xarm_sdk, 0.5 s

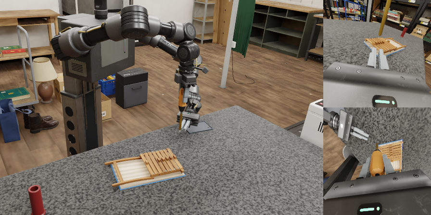R 551 -56 286, -1 -3 -100, 78 -62 0, 31. L 539 7 95, 20 -98 -10, -98 -20 1, 7. Base. Camera 1051 -1158 829, -43 79 -44, 86 50 5
right.set_servo_cartesian([551.2, -55.7, 285.9, 179.7, 1.7, 51.5])
right.set_gripper_position(243)
left.set_servo_cartesian([539.0, 7.2, 94.8, 176.4, -84.5, -74.9])
left.set_gripper_position(54)
base.move(0.0, 0.0, 0.0)

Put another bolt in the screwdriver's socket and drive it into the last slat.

right.set_servo_cartesian([605.2, -149.9, 243.8, 179.8, 1.8, 51.5])
right.set_gripper_position(0)
left.set_servo_cartesian([552.5, 86.0, 93.5, 179.9, -49.4, -69.1])
left.set_gripper_position(127)
